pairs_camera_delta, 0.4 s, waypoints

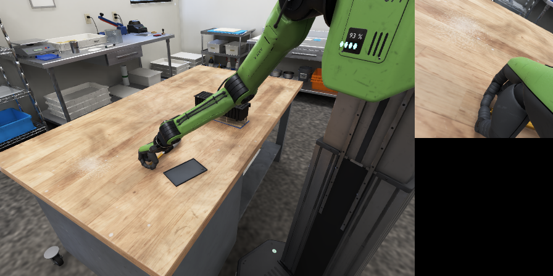R -242 123 935, -11 89 44, -81 -33 49, 0, tips 18 38 106, 20 51 108, 7 44 65, -10 42 58. Base. Camera 606, 0 -84 -54

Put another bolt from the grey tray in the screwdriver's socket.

position x=+1 y=-1 z=+3 rotation rx=+0.2 ry=-0.1 rz=+0.2 thumb thumb_x=+0 thumb_y=+3 thumb_z=-1 index index_x=+0 index_y=-3 index_z=-2 middle middle_x=+0 middle_y=+0 middle_z=+0 ring ring_x=+0 ring_y=+0 ring_z=+0 | base forward=+0 left=+0 turn_left=+0.0
